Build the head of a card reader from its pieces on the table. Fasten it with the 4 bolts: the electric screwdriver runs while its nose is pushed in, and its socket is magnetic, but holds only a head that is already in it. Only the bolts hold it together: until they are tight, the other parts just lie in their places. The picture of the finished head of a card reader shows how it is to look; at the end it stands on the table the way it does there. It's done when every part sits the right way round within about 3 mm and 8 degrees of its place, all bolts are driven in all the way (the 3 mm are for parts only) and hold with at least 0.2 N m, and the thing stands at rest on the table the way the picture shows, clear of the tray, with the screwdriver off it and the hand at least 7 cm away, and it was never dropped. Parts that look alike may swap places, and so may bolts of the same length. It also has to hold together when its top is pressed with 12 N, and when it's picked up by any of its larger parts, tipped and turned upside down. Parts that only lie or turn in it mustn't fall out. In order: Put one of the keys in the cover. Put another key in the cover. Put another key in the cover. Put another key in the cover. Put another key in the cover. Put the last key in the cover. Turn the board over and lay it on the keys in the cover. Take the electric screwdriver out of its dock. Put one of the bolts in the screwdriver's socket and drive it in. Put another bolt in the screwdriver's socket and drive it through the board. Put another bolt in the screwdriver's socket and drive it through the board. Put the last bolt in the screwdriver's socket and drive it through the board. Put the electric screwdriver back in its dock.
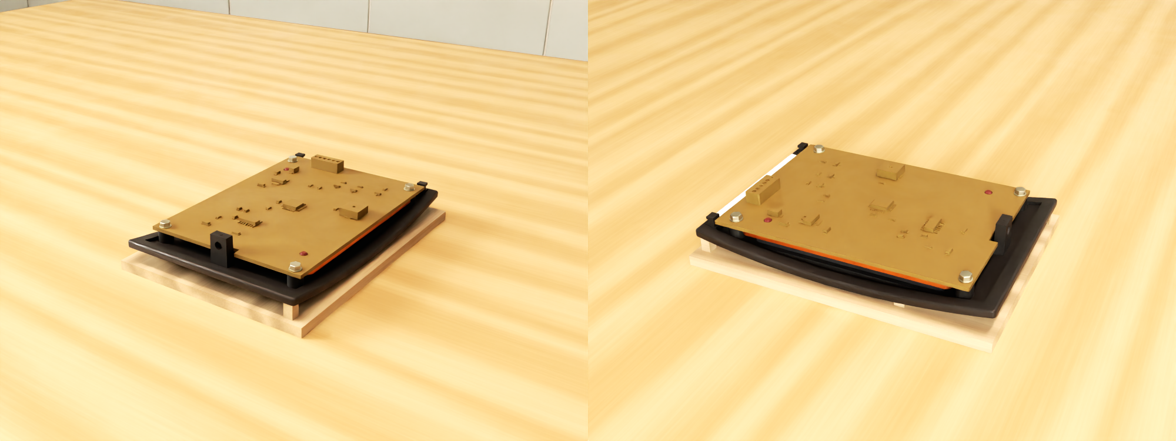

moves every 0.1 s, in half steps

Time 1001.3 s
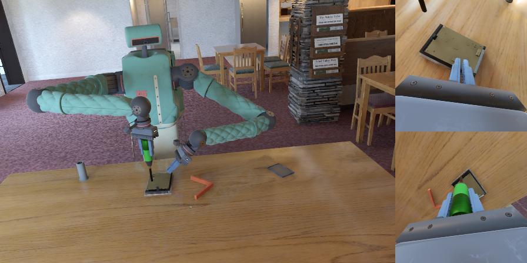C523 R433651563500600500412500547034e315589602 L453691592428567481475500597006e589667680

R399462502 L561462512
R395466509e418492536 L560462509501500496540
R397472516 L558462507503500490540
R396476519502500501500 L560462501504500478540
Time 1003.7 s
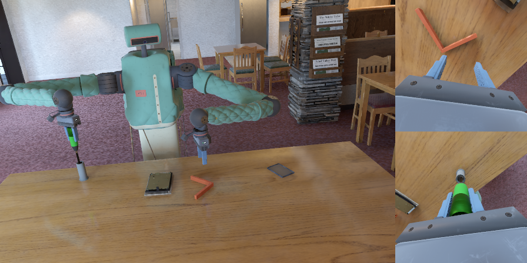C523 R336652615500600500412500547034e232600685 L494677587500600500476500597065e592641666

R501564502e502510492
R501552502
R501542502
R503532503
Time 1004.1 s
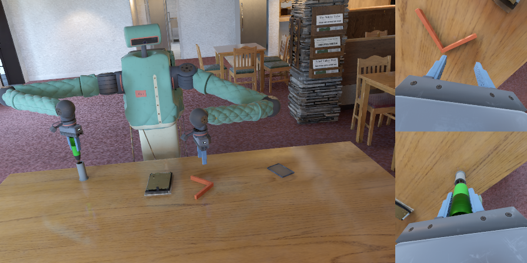C523 R335664615500600500412500547034e231602685 L494677587500600500476500597065e592642666

R503520503
R501508502
R501500502
hold
hold
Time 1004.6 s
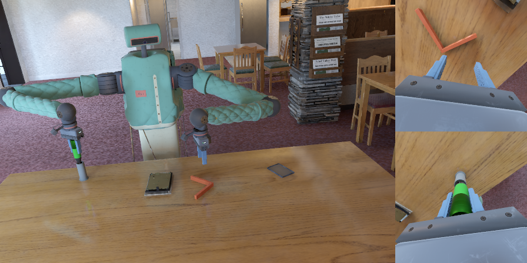C523 R336666615500600500412500547034e231603685 L494677587500600500476500597065e592642666

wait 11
R502496501
R502498501
R503500503
R503504503
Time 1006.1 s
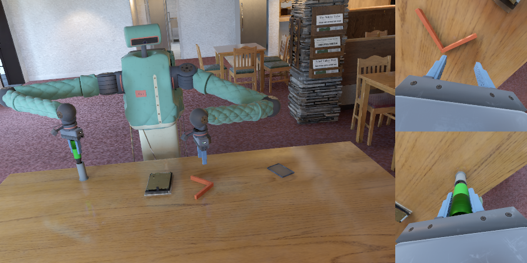C523 R336667615500600500412500547034e232604685 L494677587500600500476500597065e592642666

R503506503
R501506502
R501504502
R501504502
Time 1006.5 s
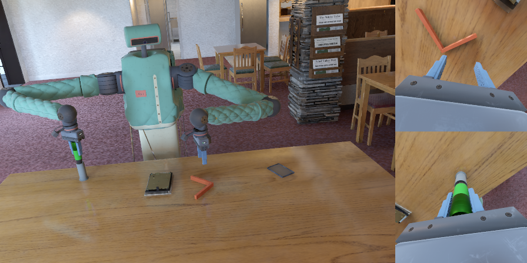C523 R336669615500600500412500547034e232604685 L494677587500600500476500597065e592642666

hold
R499500502
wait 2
R499498502
hold
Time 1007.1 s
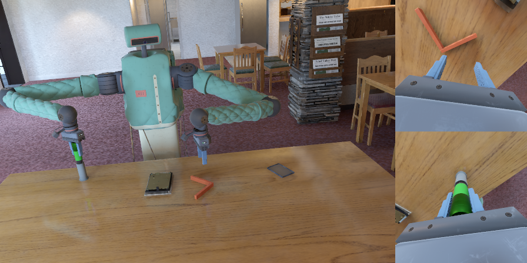C523 R336670615500600500412500547034e232604684 L494677587500600500476500597065e592642666

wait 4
R499500502499500502531
hold
hold
R499500502500500500500
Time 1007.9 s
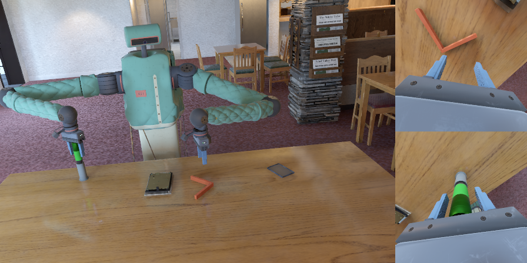C523 R336670615500600500412500547066e232604684 L494677587500600500476500597065e592642666

hold
hold
R501492502
R501486502
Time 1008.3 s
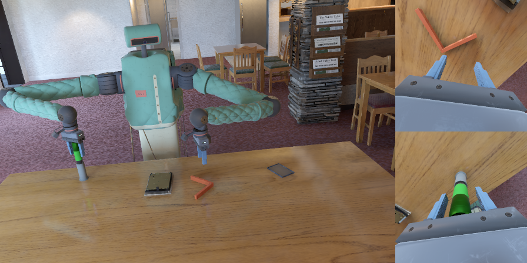C523 R336670615500600500412500547065e232604685 L494677587500600500476500597065e592642666

R501474502
R501462502
R501452502
R501446502
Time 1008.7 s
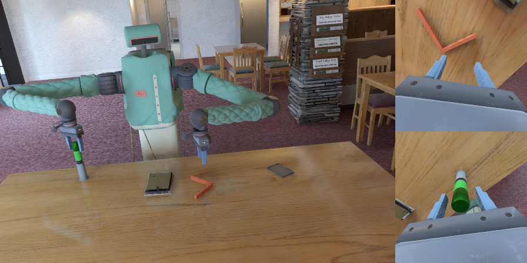C523 R336661615500600500412500547065e231603685 L494677587500600500476500597065e592642666

R501444502
R502444501e505480489
R502444501
R502448501
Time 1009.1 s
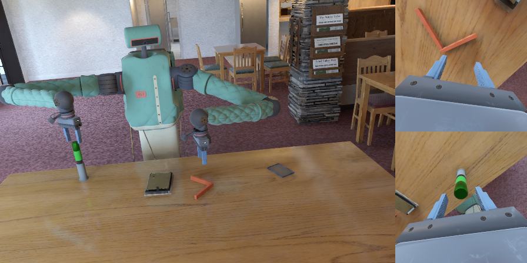C523 R336650615500600500412500547065e232600685 L494677587500600500476500597065e592642666

R501456502
R499472502
R501482502
hold
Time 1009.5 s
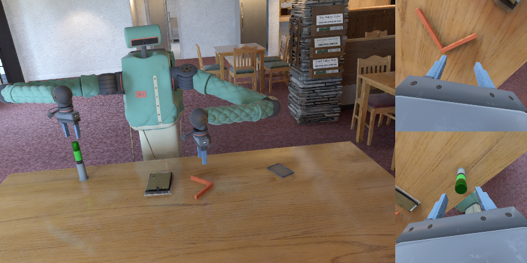C523 R336645615500600500412500547065e232598685 L494677587500600500476500597065e592642666

hold
hold
hold
hold
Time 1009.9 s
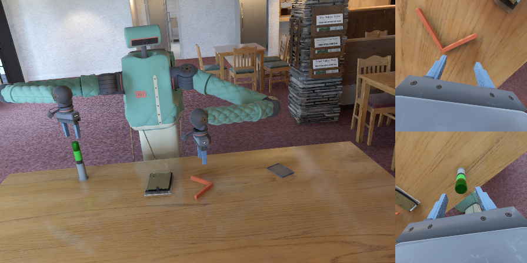C523 R336645615500600500412500547065e232598685 L494677587500600500476500597065e592642666

hold
hold
hold
hold
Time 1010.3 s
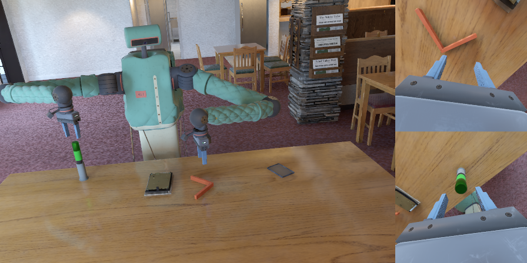C523 R336645615500600500412500547065e232598685 L494677587500600500476500597065e592642666

done
